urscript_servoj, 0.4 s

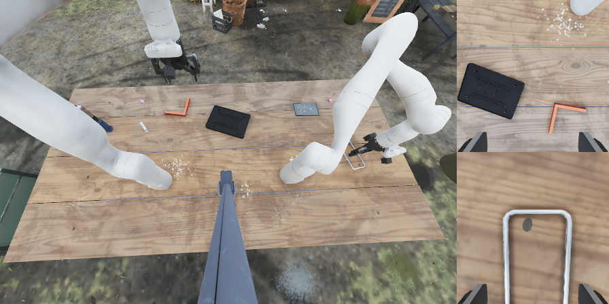R joints -30 61 78 119 -69 67 -25, 154 -706 47, 0 -1 -100, -24 97 0, 85. L joints 10 5 -25 88 2 87 145, 347 145 383, 0 0 -100, 0 100 0, 85. Camera -104 -3 800, 36 -2 -93, -5 -100 0
servoj([-0.5198, 1.0650, 1.3643, 2.0795, -1.1998, 1.1623, -0.4306]) # right
rq_move(0) # right
servoj([0.1773, 0.0845, -0.4316, 1.5400, 0.0353, 1.5246, 2.5324]) # left
rq_move(0) # left

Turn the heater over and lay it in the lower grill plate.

servoj([-0.5194, 1.0679, 1.3588, 2.0849, -1.2079, 1.1567, -0.4247]) # right
